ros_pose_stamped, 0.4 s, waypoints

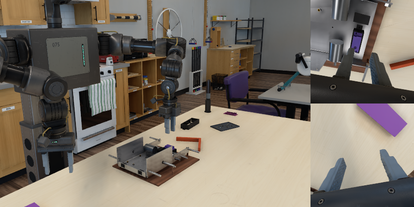R 426 -303 146, -1 0 -100, -71 -70 1, 64. L 490 257 129, 0 0 -100, 6 100 0, 30. Base. Camera 1217 -821 602, -58 77 -26, 80 60 -2
right_pose: {position: {x: 0.4256, y: -0.3027, z: 0.1463}, orientation: {x: 0.923, y: -0.385, z: -0.002, w: 0.002}}
right_gripper: {position: 0.0643}
left_pose: {position: {x: 0.4905, y: 0.2573, z: 0.1293}, orientation: {x: 0.032, y: 0.999, z: 0.000, w: 0.002}}
left_gripper: {position: 0.0299}
base: {forward: 0.0000, left: 0.0000, turn_left: 0.000}

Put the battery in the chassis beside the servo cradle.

right_pose: {position: {x: 0.4174, y: -0.3587, z: 0.1163}, orientation: {x: 0.983, y: -0.182, z: -0.001, w: -0.001}}
left_pose: {position: {x: 0.4587, y: 0.3334, z: 0.1593}, orientation: {x: 0.031, y: 1.000, z: 0.001, w: -0.003}}
left_gripper: {position: 0.0294}
